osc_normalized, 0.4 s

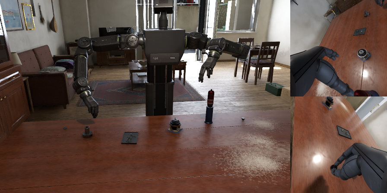R 375 -456 60, 0 0 -100, 72 70 0, 2, tips 13 28 104, 14 47 105, 5 37 56, -8 35 50, -18 34 45. L 445 168 279, 0 0 -100, -71 71 0, 81, tips 13 10 103, 20 -89 104, 5 -90 105, -8 -33 56, -18 -33 50. Base. Camera 1563 -251 582, -94 8 -33, 8 100 -1

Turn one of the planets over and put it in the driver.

[0.000, 0.016, 0.009, -0.005, 0.000, 0.000, 1.00, 0.000, 0.000, 0.000, 0.000, 0.000, 0.000, 0.000, 0.000, 0.000, 0.000, 0.000, 0.000, 0.000, 0.000, 0.000, 0.001, 0.019, -0.002, -0.004, 0.000, 0.000, -0.99, 0.000, 0.000, 0.000, 0.000, 0.000, 0.000, 0.000, 0.000, 0.000, 0.000, 0.000, 0.000, 0.000, 0.000, 0.000, 0.000, -0.065, 0.000]
